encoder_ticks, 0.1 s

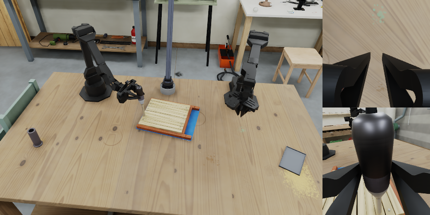R joints 47 -7 147 153 45 18, 288 -127 178, 40 91 -13, 92 -40 0, 36. L joints 15 -8 114 0 74 148, 359 392 150, 1 0 -100, 73 69 1, 17. Camera 1300 84 1005, -74 -7 -66, -10 100 0
2585,1966,3718,3784,2561,2248,36,2216,1956,3339,2046,2888,3734,17

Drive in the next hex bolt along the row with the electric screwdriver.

2586,1968,3717,3785,2560,2247,32,2216,1956,3339,2046,2888,3734,16
